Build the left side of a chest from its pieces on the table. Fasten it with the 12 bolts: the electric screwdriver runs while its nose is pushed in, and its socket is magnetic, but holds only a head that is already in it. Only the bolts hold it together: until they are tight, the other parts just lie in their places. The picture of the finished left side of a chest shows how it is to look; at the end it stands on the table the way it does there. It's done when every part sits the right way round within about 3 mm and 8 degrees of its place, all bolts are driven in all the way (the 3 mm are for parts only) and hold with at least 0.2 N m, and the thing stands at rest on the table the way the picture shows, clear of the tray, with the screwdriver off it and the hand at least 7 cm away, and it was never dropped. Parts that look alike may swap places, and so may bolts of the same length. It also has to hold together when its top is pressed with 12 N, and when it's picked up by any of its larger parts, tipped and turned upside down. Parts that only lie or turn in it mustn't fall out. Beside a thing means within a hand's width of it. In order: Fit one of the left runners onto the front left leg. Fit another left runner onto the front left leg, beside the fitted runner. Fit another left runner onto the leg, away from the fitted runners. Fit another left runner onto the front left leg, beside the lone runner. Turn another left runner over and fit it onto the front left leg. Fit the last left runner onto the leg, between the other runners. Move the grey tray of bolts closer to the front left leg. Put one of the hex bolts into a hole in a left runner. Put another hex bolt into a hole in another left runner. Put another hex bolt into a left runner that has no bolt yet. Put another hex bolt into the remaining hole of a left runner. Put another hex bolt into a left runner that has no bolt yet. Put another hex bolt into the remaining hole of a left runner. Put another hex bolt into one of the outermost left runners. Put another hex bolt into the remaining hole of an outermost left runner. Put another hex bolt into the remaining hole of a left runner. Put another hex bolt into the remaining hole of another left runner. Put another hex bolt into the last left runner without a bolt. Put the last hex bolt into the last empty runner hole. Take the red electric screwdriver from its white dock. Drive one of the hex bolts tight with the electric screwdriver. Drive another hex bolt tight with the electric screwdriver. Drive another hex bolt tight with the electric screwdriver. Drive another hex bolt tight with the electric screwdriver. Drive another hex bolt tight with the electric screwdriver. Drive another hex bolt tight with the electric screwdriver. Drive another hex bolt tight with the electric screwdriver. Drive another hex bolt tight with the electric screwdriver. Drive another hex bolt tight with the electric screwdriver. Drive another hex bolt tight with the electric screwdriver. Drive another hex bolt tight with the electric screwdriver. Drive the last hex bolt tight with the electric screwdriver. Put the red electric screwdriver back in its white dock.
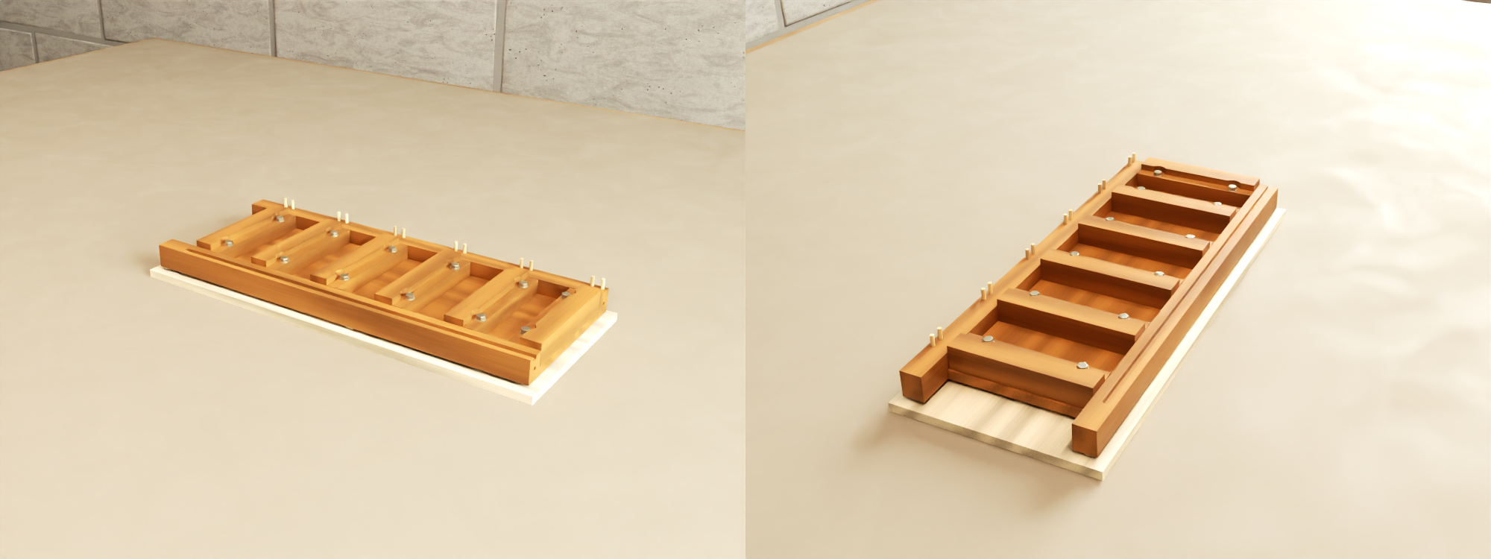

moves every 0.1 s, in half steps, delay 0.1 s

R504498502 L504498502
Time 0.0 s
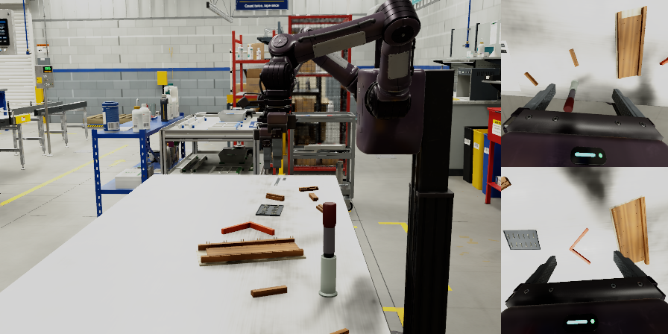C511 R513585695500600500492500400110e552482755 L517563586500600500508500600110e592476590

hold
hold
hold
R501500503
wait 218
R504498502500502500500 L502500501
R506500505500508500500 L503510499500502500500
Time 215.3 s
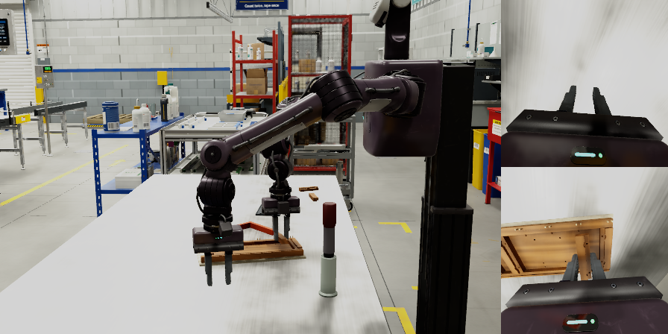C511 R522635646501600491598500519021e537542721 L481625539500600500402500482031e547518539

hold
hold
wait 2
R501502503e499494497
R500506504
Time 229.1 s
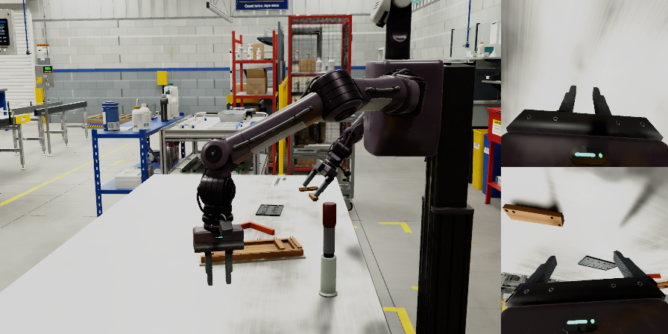C511 R560631795437577492528513405110e644517772 L481624539500600500402500482031e547518540

R525502577485518508500
R520500563488514507500
R513500546491510505500
R507500530494508504500
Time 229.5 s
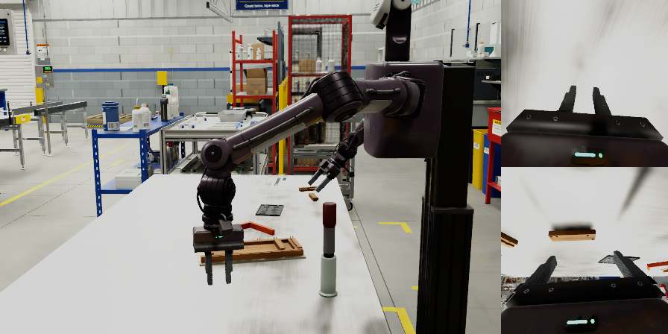C511 R565632812431572491515502401110e642524773 L481624539500600500402500482031e547519539

R504500515
hold
hold
hold
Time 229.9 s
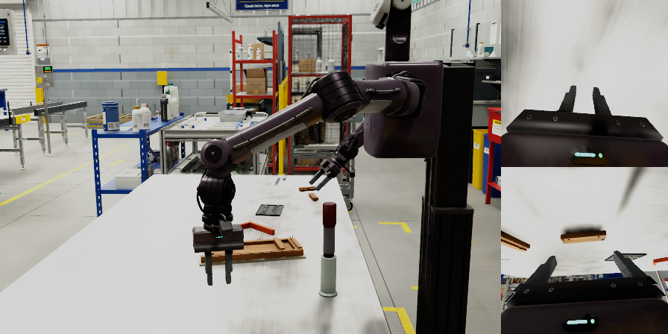C511 R566632817430571492511500401110e641526773 L481624539500600499402500482031e547519539

hold
R503498499
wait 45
R501498498502498501500
R501498498505496503500
R503500499510490503500
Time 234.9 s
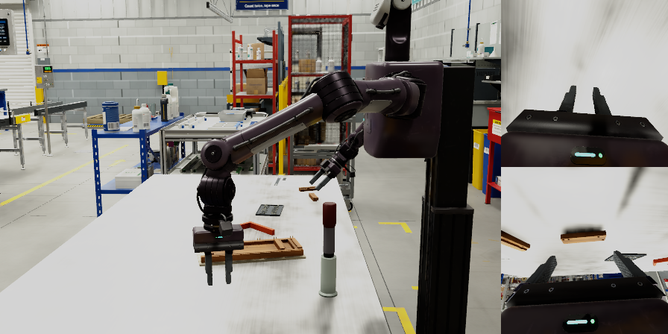C511 R566632817430571492511500401110e641526773 L481624539500600500402500482031e547519539

R503500499516482503500
R500500500524476505500
R501500498532468507500
R501500498540462509500
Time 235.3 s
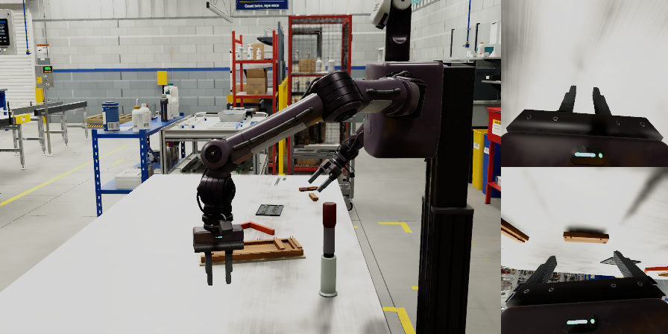C511 R566632817429570492524513404110e640525774 L481624539500600500402500482031e547519539

R501500498542460509500
R501502498545458509500
R500502500545458509500e489504504
R503502499544458510500e517520493
